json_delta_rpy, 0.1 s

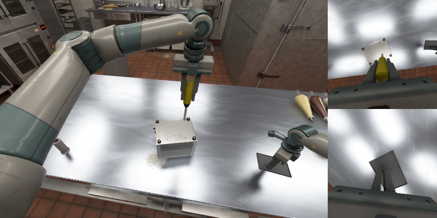R 547 -488 17, -2 -2 -100, 72 -69 0, 8. L 598 -16 378, 0 0 -100, 0 -100 0, 32. Camera 138 10 740, 71 11 -69, 15 -99 0

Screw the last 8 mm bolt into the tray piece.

{"right": {"position": {"x": 0.2, "y": 0.1, "z": -1.0}}, "left": {"grip": 0.18}}
